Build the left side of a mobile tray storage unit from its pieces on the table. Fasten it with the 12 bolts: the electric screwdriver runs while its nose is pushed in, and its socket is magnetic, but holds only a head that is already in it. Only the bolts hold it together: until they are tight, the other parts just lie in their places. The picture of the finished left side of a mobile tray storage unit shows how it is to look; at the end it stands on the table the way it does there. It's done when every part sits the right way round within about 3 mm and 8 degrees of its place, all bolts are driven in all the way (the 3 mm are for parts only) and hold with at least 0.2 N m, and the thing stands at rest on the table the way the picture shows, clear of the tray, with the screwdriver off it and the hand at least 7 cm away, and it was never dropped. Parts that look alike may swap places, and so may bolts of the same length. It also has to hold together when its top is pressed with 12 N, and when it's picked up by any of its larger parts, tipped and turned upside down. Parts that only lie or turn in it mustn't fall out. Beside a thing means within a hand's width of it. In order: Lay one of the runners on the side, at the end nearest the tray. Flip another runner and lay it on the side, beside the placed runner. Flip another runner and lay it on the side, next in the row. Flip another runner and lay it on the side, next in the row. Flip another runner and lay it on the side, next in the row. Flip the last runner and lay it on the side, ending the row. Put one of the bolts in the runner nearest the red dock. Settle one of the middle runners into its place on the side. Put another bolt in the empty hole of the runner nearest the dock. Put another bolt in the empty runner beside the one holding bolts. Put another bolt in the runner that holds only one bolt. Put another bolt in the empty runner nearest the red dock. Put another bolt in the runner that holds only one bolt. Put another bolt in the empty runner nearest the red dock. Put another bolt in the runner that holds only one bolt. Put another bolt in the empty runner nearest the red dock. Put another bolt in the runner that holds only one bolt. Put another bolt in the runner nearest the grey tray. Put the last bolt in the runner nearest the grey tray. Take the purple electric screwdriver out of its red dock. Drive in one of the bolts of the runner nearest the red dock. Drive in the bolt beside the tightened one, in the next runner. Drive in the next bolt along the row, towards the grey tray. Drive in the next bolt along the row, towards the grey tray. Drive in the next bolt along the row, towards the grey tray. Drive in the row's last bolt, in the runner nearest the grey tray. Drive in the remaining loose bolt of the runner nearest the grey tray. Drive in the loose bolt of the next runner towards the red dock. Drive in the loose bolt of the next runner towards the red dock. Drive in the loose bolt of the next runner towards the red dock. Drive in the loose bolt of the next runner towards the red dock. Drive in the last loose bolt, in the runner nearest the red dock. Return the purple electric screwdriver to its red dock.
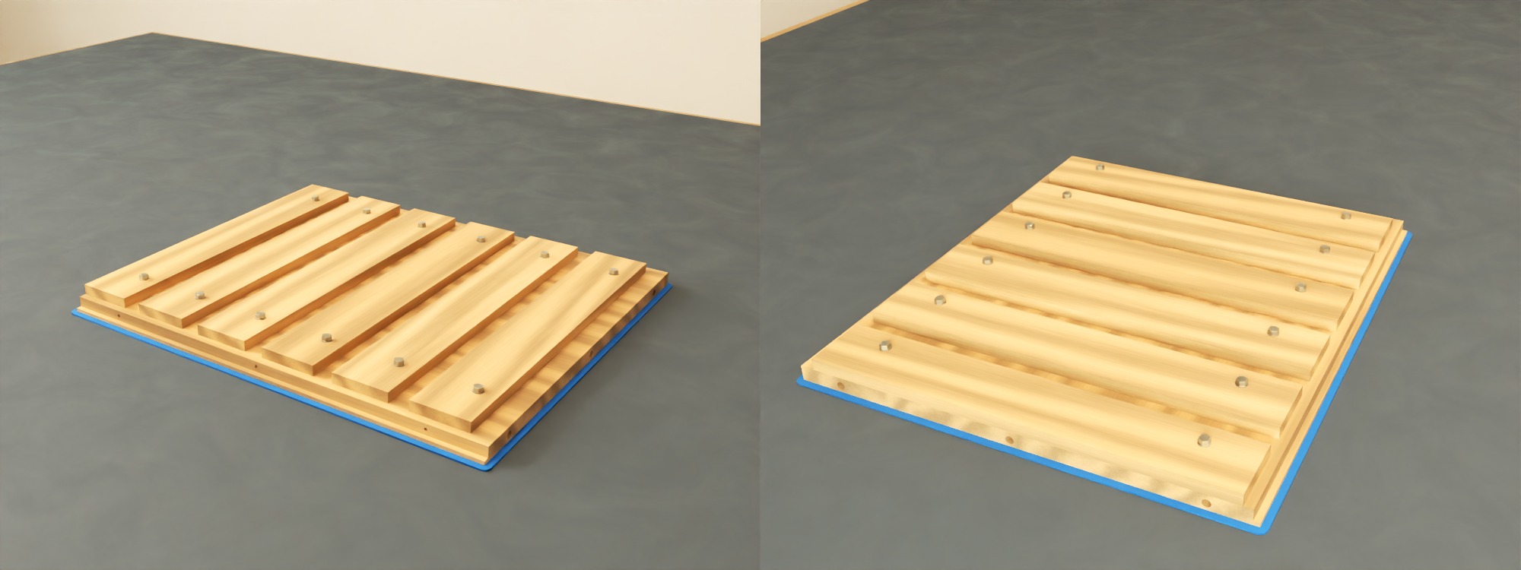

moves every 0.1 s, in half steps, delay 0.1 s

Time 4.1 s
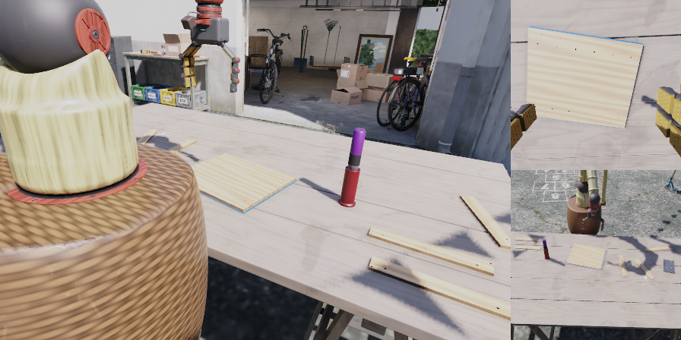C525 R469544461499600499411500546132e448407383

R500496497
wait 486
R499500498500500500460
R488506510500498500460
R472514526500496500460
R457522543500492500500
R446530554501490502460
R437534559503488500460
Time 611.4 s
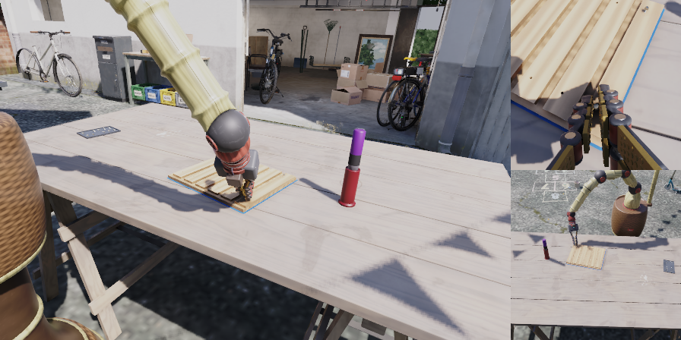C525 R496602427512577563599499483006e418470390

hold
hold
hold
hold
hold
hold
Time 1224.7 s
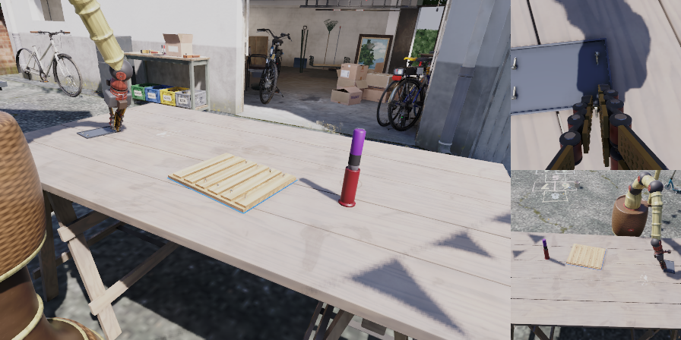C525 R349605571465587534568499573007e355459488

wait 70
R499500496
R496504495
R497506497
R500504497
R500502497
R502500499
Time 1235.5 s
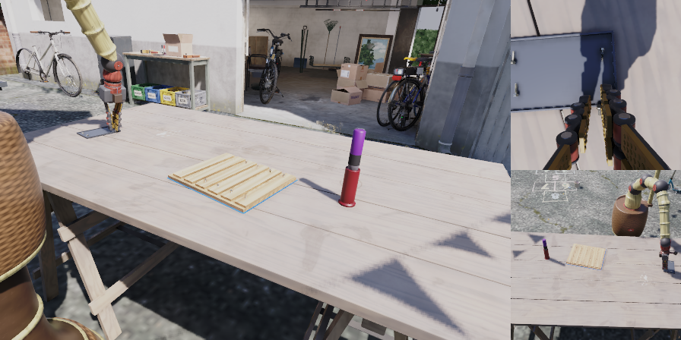C525 R347605572482597515565500576012e346458494

R500498503471494462500
R500498503476496468500
R502498499485498479500
hold
hold
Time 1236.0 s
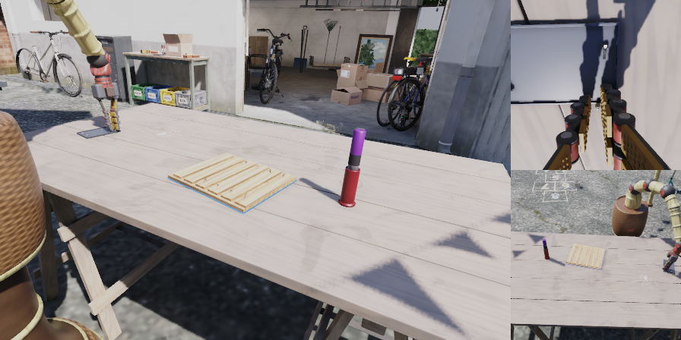C525 R346606573510599492562500579012e333467501

hold
hold
hold
hold
hold
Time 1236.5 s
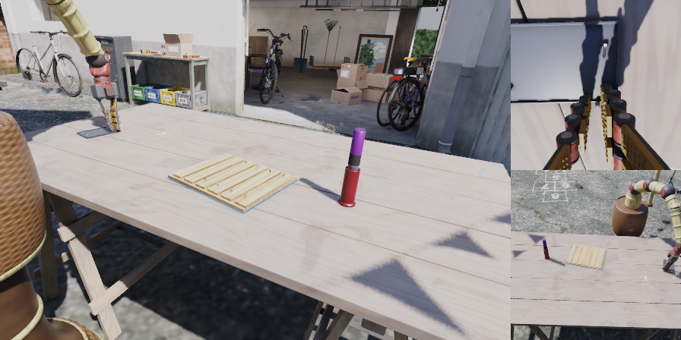C525 R346606573512599491562500579012e333467501

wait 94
R502496499
R502498499
R502500499
R502500499
R502500499
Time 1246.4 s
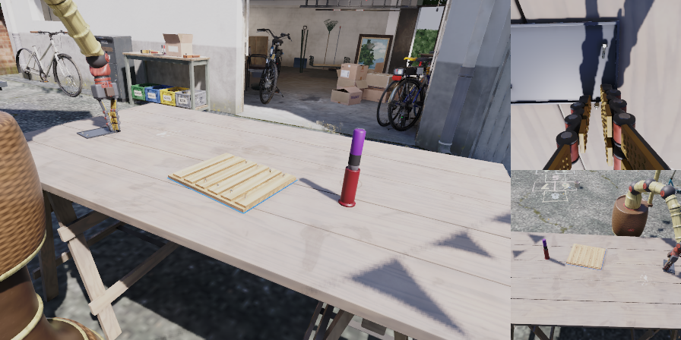C525 R346607573512599491562500579012e333467501

R500502497
R500502497
R500502500
hold
hold
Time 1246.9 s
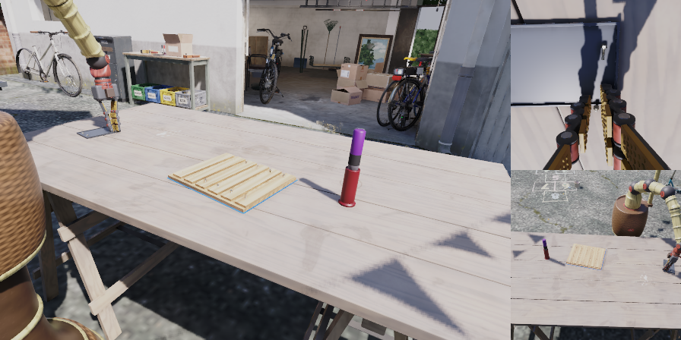C525 R346608573512599491562500579012e333468501

hold
hold
hold
hold
hold
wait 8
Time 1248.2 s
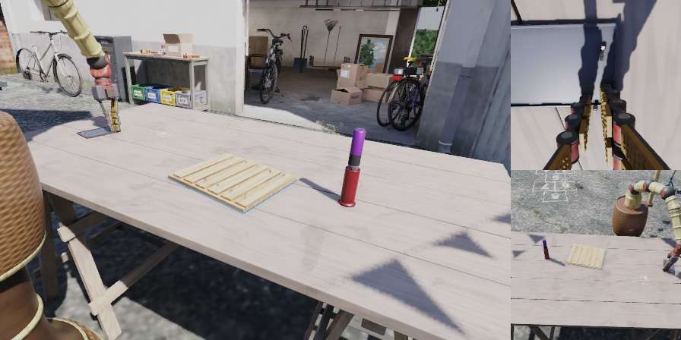C525 R346608573512599491562500579012e333469501

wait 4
R500500497500500500497
hold
hold
hold
R499500496501500502507
hold
hold
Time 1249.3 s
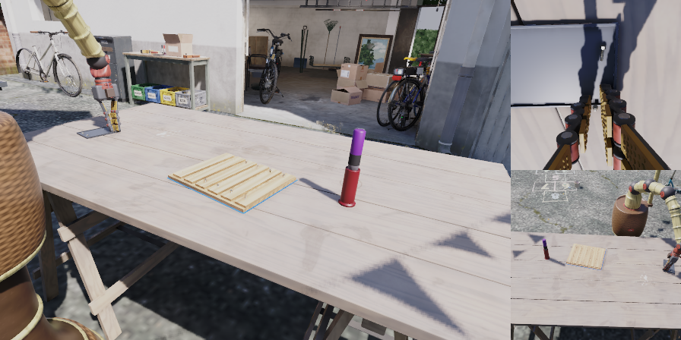C525 R346608573512599491562500579012e333469501

hold
R502498496500500500495
hold
hold
hold
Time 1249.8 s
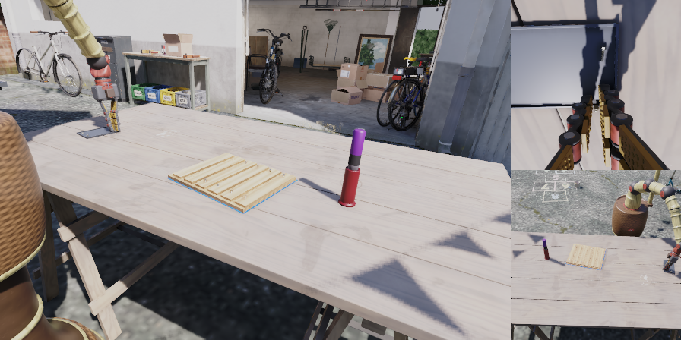C525 R346608573511599492562500579008e333468501

hold
hold
hold
hold
hold
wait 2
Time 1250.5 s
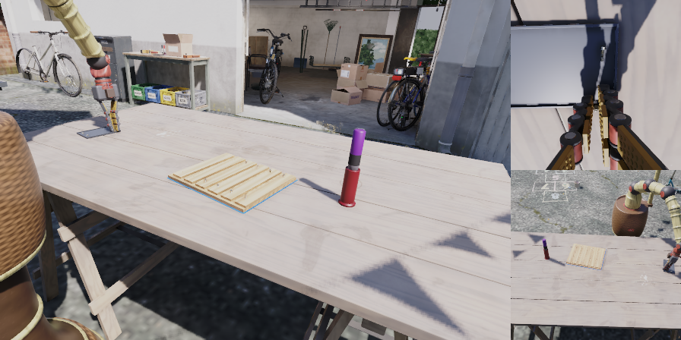C525 R346608573511599492562500579006e333468501

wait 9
R502494496
R502480496
R508466494
R517454486
R531450472
R552444460
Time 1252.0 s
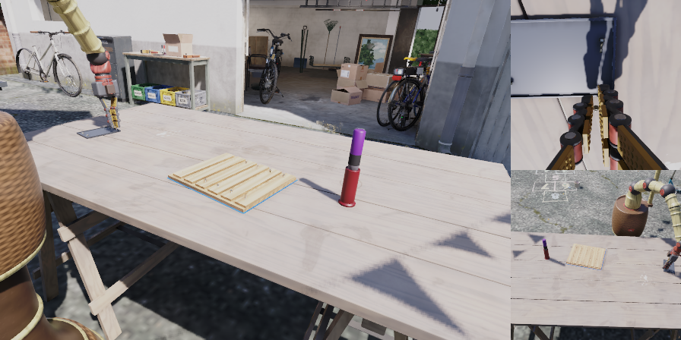C525 R348603572511599492562500579006e334464499

R569446451503504503500
R578458447506508508500
R581474444510510510500
R582486443513512510500
R584492444514514511500
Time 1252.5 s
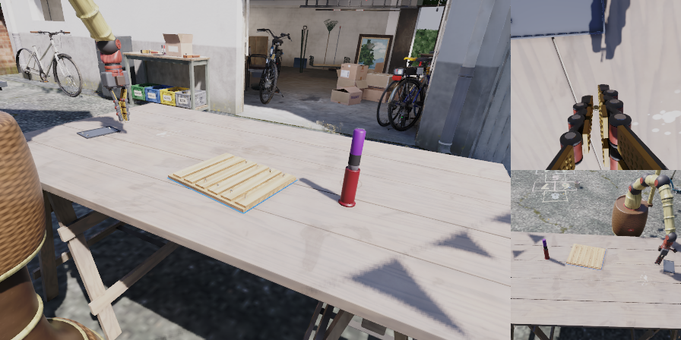C525 R365592560507600497565498576006e346449489

R585496443514514511500
R588496443516514510500
R588496441516514510500
R588494441516514510500
R586496440516514510500
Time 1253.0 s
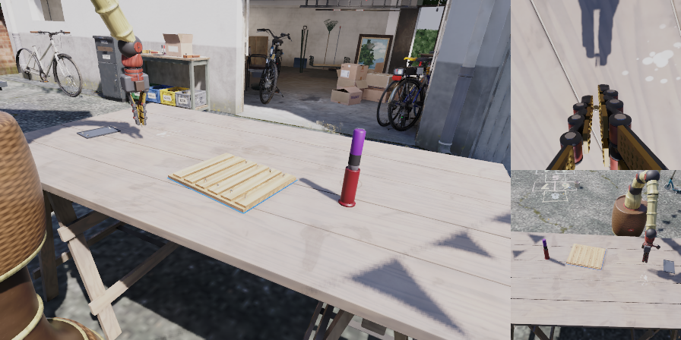C525 R386591547498600509574495568006e363441477

R584496444516514507500
R580496440516514507500
R580494437518514506500e563498454
R582496436519514508500
R584496439519516508500
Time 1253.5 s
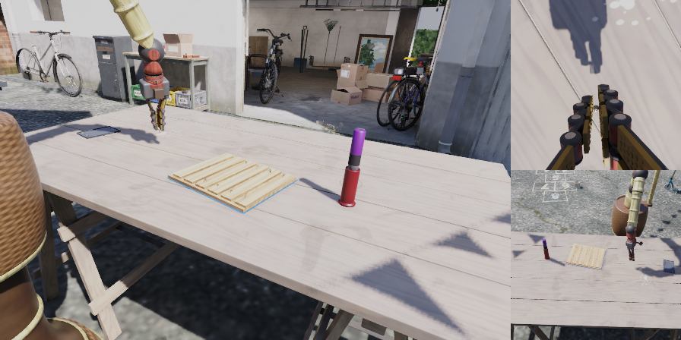C525 R410591530491596527583492555006e379439463

R586502438518516506500
R586502438518516506500
R586498438518514506500
R584496439519514505500
R586496440519516505500
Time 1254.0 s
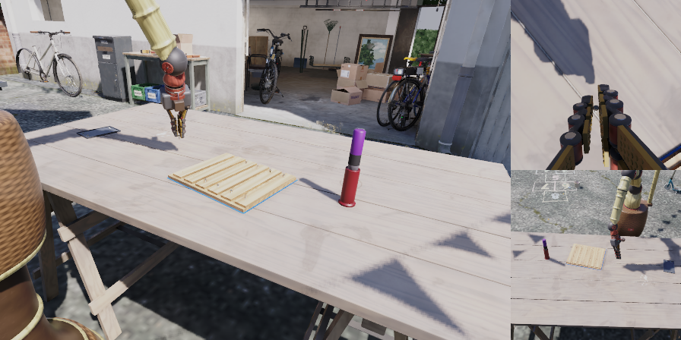C525 R434591514490589544590490541006e394442448

R584496442518518503500
R584494442518516503500
R577496442518514503500
R569502449514512501500
R557512456508508501500
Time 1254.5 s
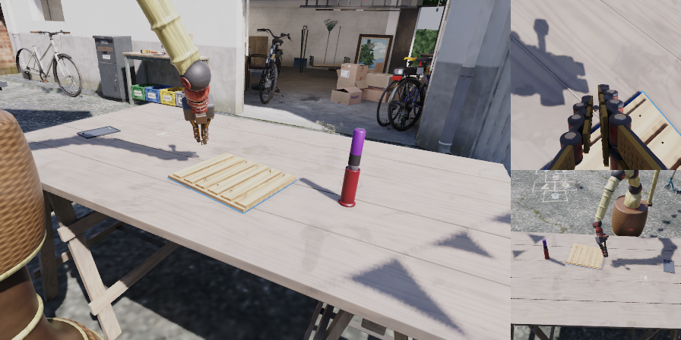C525 R457591498493580560596488527006e406449432

R551520464504506499500
R544526469
R534522475
R523516481500500500500
R508506488
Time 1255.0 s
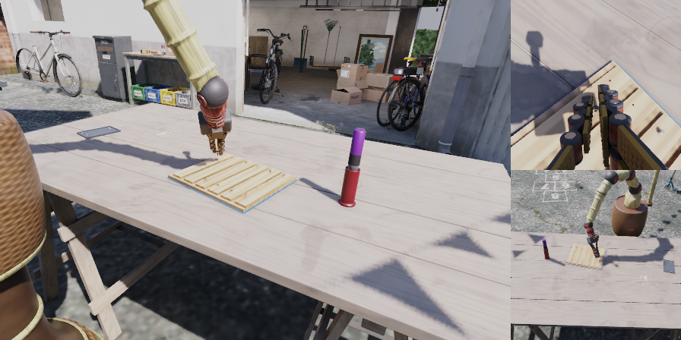C525 R470597488496577564597487522006e415458426

hold
hold
hold
hold
hold
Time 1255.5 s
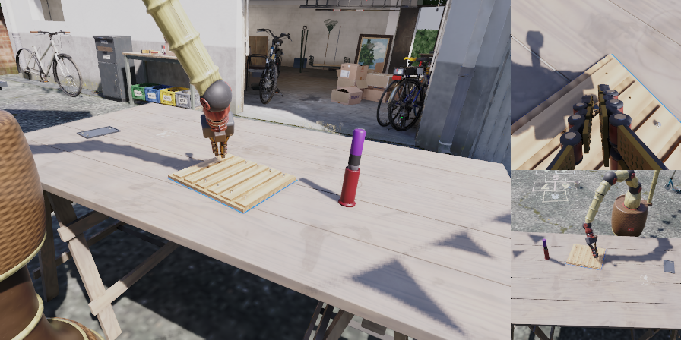C525 R472598487495577564597488522006e416459425

hold
R497496500
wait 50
R501496502
R509496508
R518498516
R527500524
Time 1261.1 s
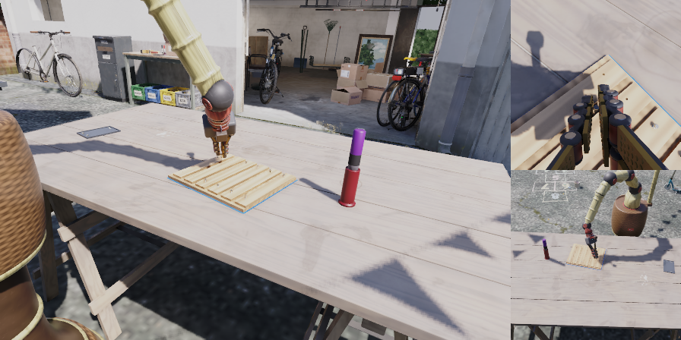C525 R473598488495577564597488522006e416460425

R533500527
R534500526
R532498523
R521502516
R512504511
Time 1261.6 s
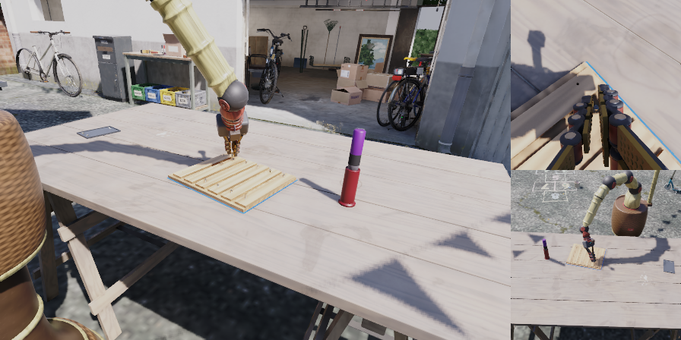C525 R481599495495577564597488522006e420466429

R501504504
R498502501
hold
hold
hold
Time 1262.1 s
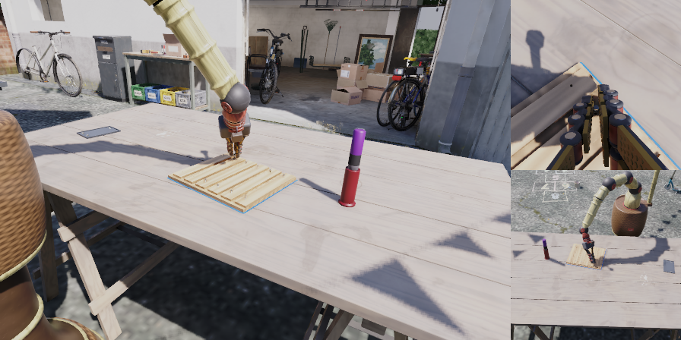C525 R483601496495577564597488522006e421468430

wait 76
R497494497
hold
R497496497
hold
R499498498
hold
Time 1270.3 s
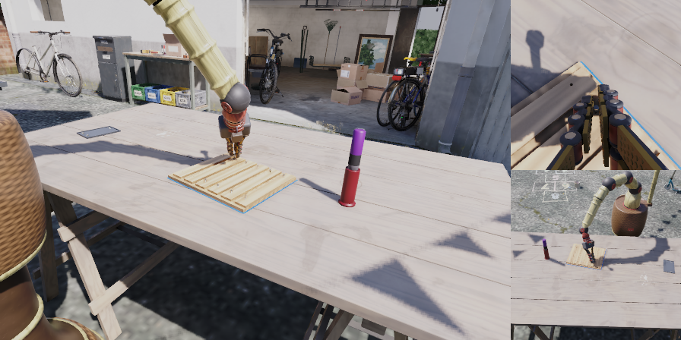C525 R483601496495577564597488522006e421468430

hold
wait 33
R497498497
hold
R496498498
hold
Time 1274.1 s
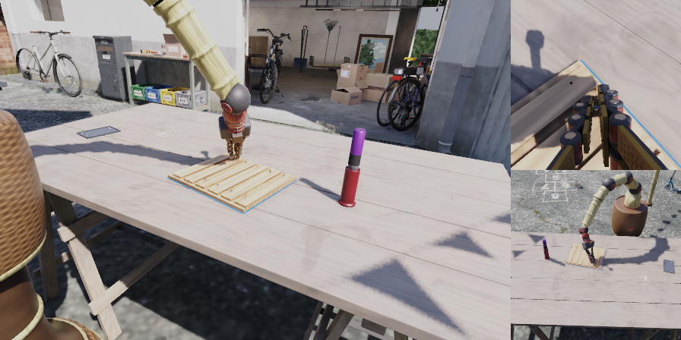C525 R483601496495577564597488522006e421468429

R497498500
R497500500
R499500498
R499500498
hold
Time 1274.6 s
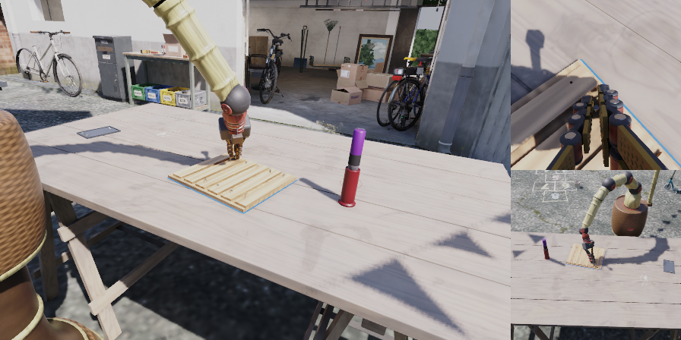C525 R483602496495577564597488522006e421469430

R496500498
hold
R494498499
hold
hold
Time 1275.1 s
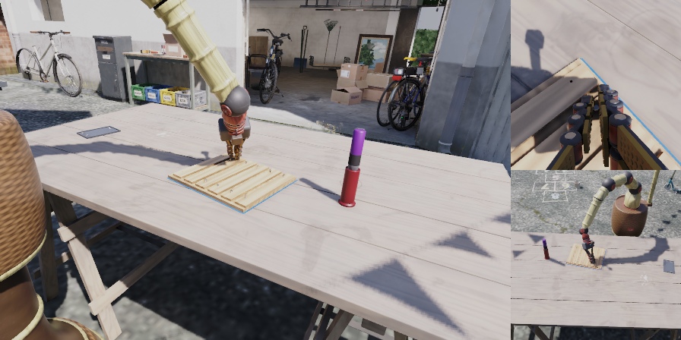C525 R483603496496577564597487522006e421469430

hold
hold
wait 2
R497498500
hold
R497498500
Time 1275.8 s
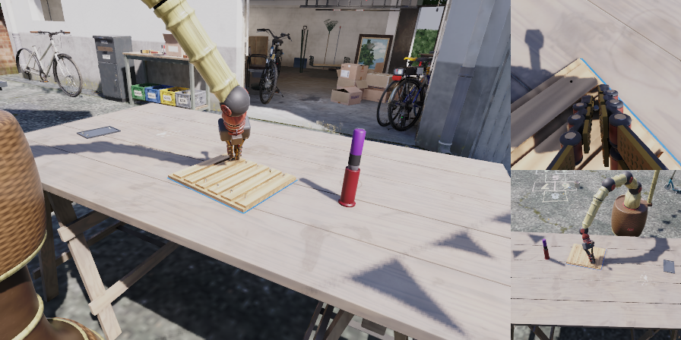C525 R483603496496577564597487522006e421469430

hold
hold
hold
hold
R497498500
hold
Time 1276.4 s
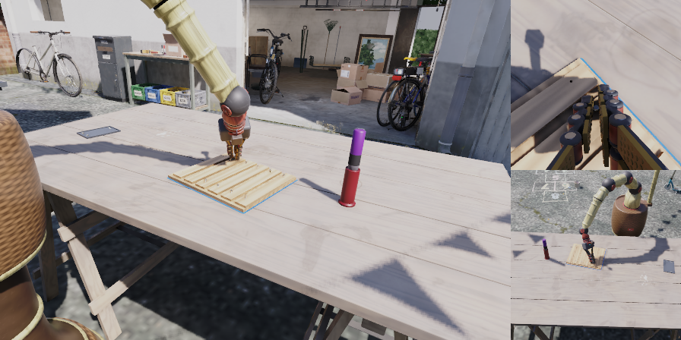C525 R483603496496577564597487522006e421469430

hold
hold
hold
hold
hold
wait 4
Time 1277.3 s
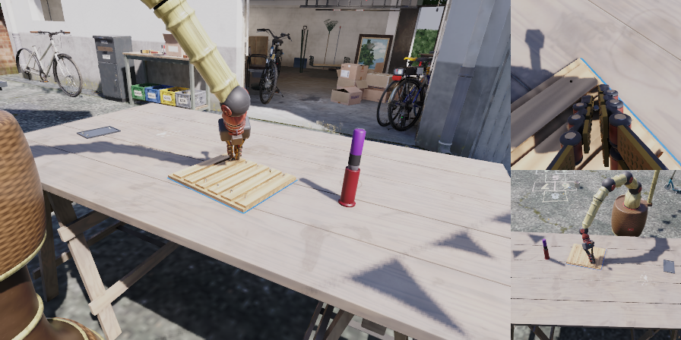C525 R483603496496577564597487522006e421469430

hold
hold
hold
hold
hold
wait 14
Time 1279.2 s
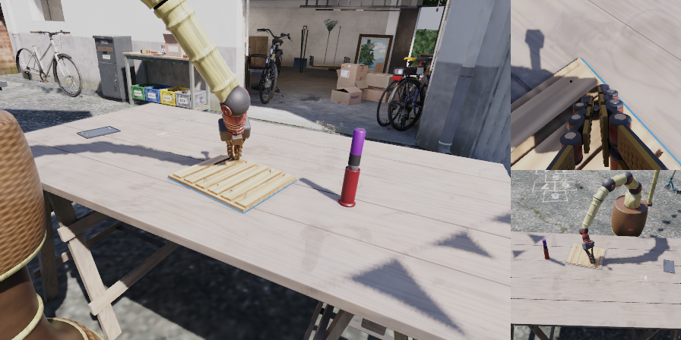C525 R483603496496577564597487522006e421469430

hold
hold
R497498500500500500514
R497498500500500500504
hold
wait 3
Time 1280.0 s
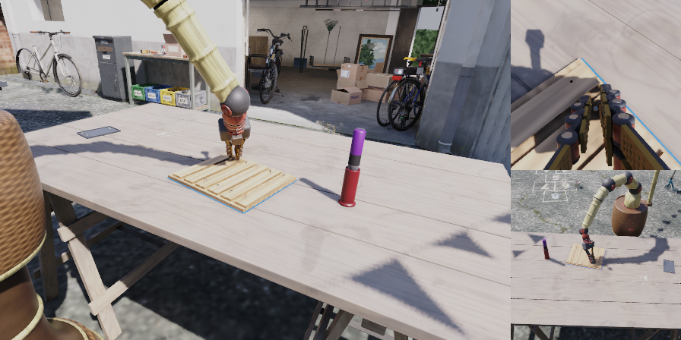C525 R483603496495577564597488522012e421469430

hold
hold
hold
hold
hold
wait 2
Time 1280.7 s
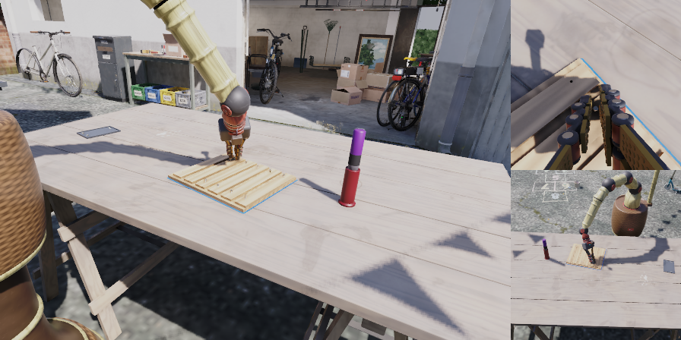C525 R483603496495577564597488522010e421469430

hold
hold
hold
hold
hold
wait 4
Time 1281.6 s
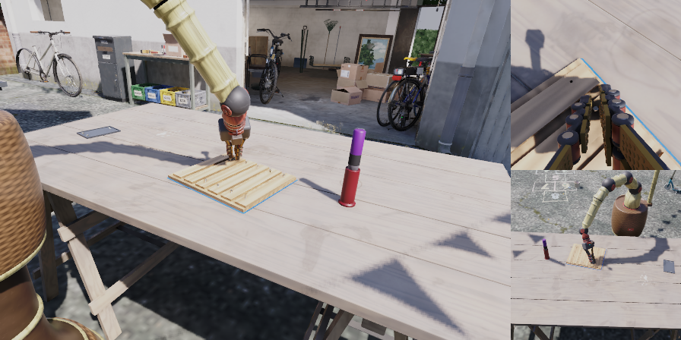C525 R483603496495577564597488522010e421469430

hold
hold
hold
hold
hold
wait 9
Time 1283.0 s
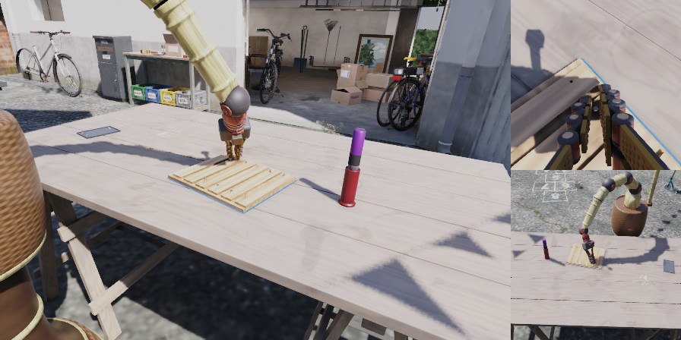C525 R483603496495577564597488522010e421469430

hold
hold
hold
hold
hold
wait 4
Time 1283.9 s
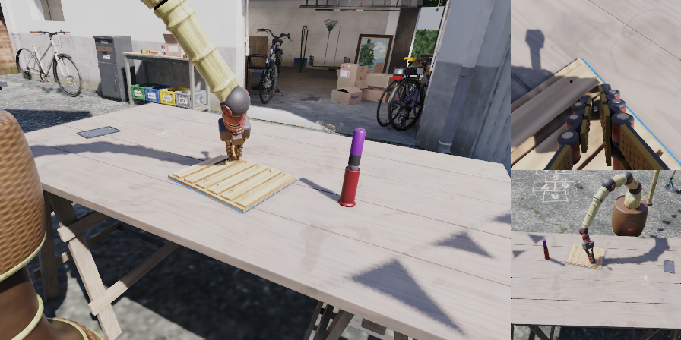C525 R483603496495577564597488522010e421469430

hold
hold
hold
hold
hold
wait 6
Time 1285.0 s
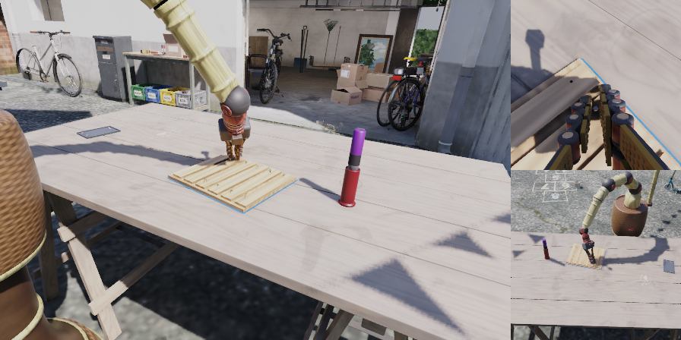C525 R483603496495577564597488522010e421469430

hold
hold
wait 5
R497492500
R496480501
R481466508
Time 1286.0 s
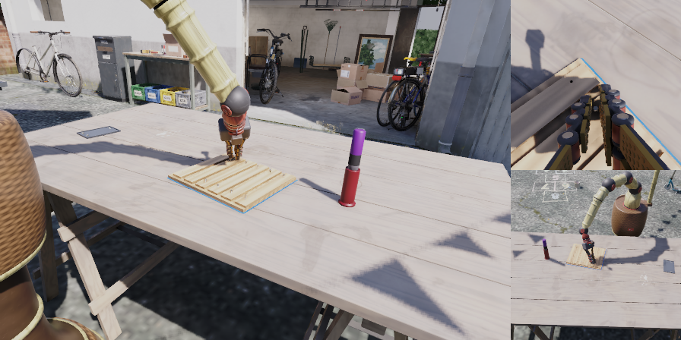C525 R483603496495577564597488522010e421469430

R457458523
R434460536499498498500
R422466551496494498500
R415478554490492498500
R414488552489490496500
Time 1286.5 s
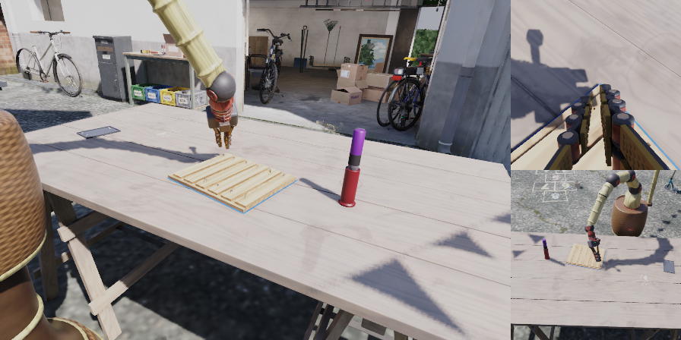C525 R473595501496577563597487523010e413459434

R410496548489488496500
R407498548488488495500
R406496549488488495500
R405496552488488495500
R405496552488488495500
